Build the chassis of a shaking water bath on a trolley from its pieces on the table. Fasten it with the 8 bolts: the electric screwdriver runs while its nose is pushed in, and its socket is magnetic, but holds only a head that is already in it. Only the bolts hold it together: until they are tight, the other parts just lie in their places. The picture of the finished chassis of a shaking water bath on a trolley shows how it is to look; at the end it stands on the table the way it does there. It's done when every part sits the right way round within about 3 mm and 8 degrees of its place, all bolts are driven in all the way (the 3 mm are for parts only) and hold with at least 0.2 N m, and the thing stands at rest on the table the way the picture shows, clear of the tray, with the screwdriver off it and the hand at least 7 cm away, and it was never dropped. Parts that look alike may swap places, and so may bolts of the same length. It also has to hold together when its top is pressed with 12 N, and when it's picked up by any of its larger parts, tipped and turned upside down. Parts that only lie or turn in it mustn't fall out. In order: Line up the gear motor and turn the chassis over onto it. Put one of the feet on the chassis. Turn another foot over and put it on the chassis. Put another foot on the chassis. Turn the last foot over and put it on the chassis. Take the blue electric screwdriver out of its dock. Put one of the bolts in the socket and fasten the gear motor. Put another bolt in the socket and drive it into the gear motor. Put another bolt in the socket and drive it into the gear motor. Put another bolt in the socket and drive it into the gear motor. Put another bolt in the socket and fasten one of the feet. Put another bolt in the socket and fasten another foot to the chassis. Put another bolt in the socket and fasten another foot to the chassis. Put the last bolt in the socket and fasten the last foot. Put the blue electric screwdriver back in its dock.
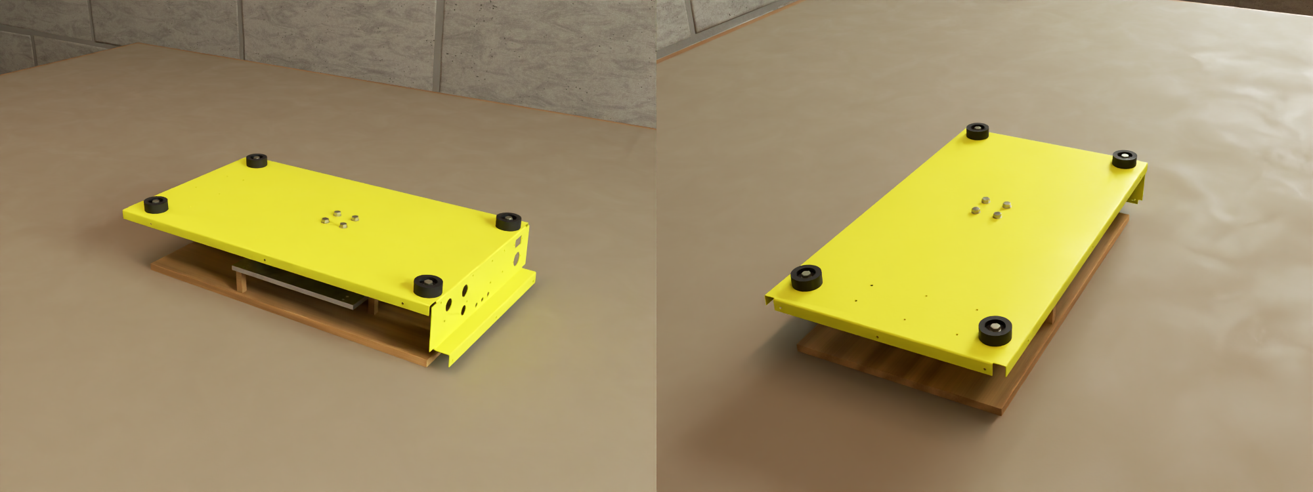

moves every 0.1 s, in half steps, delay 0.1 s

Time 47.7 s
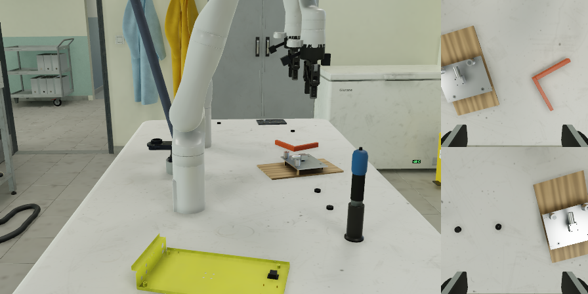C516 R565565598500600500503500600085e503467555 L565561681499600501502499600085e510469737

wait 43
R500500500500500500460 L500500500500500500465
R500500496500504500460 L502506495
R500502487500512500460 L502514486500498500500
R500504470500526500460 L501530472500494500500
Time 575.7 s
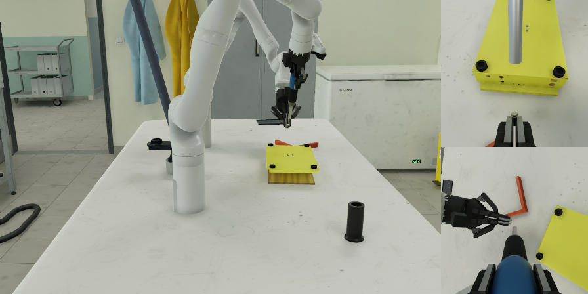C516 R563562660501583556522555419037e505468569 L566610698498570428400499502002e522494782

hold
hold
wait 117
R499502503
R499512512
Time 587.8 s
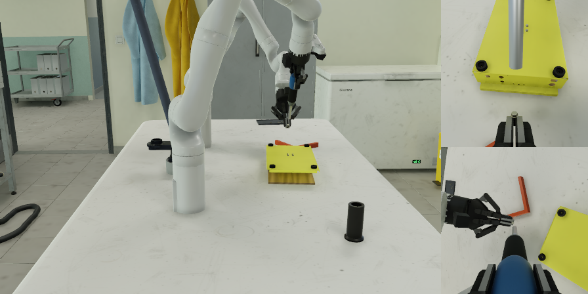C516 R563562661500582557522555419037e505468569 L566609698498570428400499502002e522494782

R499524521
R502528526
R504526525
R501518520
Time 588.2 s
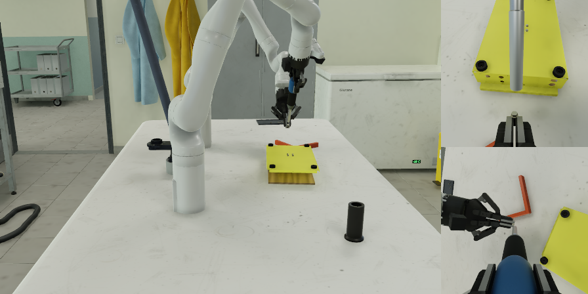C516 R564567665500583556522555419037e509470572 L566610698498570428400499502002e522494782

R500510513
R499506507 L500498500
R500504504
R500502504
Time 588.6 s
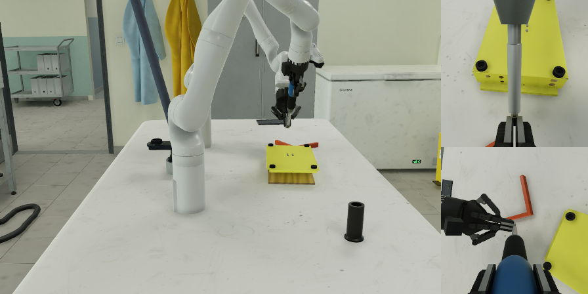C516 R564570668500583556522555419037e511471573 L566609698498570428400499502002e522493782

hold
R499500503503500501500
hold
hold
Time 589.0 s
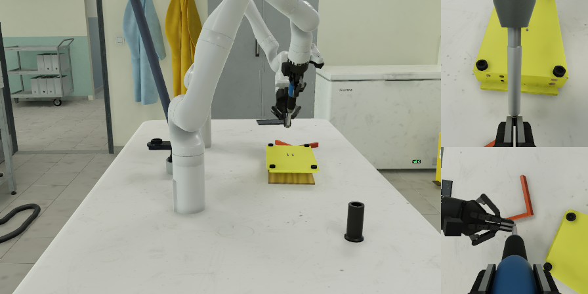C516 R564570668500582557521555420037e511471573 L566609698498570429400499502002e522493782

R500500500 L499498498
hold
hold
hold
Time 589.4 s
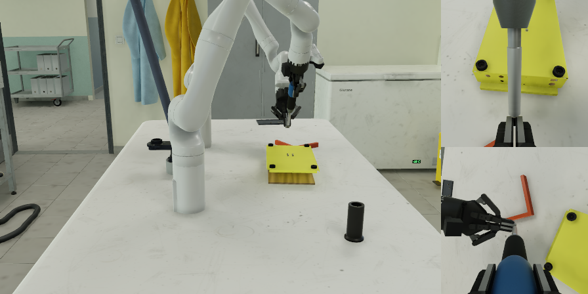C516 R564570668500582557521556420037e511471573 L566609698498570429400499502002e522493782

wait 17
R501500502501498497500
R499502503502486490500
R498502501501474481500
R500502500501466477500
R500502500500464475500
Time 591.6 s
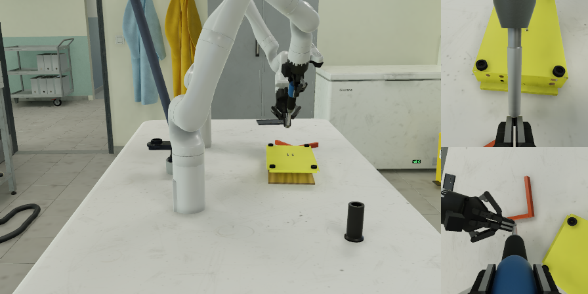C516 R563570668501582557537553424037e512471572 L566609698498570429400499502002e522493782

R499502503500464475500
R499502503500464475500
R499502503500464475500
R501502502501464477500
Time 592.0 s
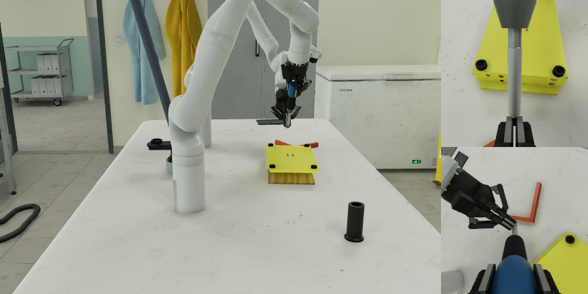C516 R563570668501582557566543438037e513472570 L566610698498570429400499502002e522493782

R499502503501466477500
R499500503500466475500
R499500503500464475500
R500498500500464475500
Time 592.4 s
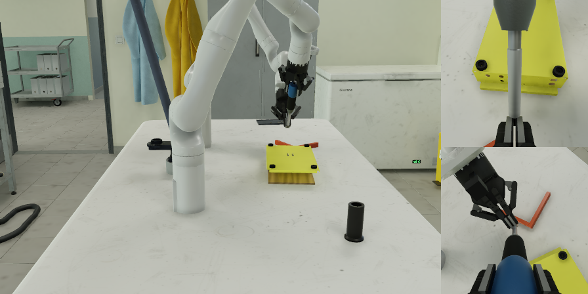C516 R563571668501582557586528458037e515472569 L566609698498570429400499502002e522494782

R500500500501464477500
R498500501501466477500
R501500502501484488500
R501500502501504502500
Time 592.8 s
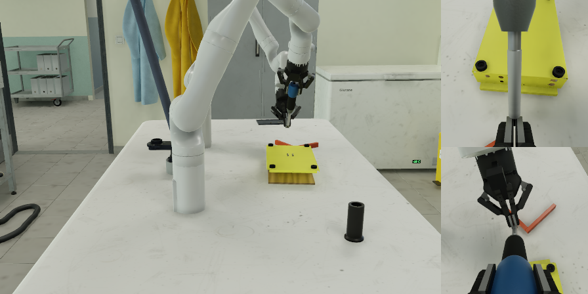C516 R562571668501582557597512481037e517473567 L566609698498570429400499502001e522493782

R501500502500512509500
R499500503500512509500
hold
R499500503501502502500
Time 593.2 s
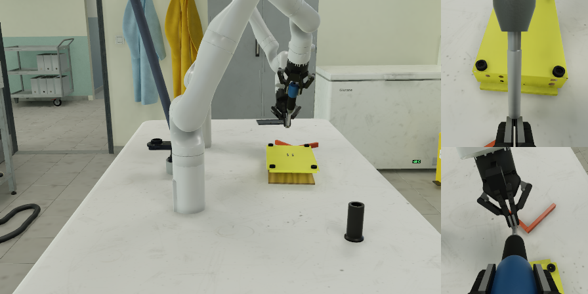C516 R563571668501582557595517474037e516473567 L566609698498570429400499502002e522493782

hold
hold
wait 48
L499500498499500498514
L499500498499500498507
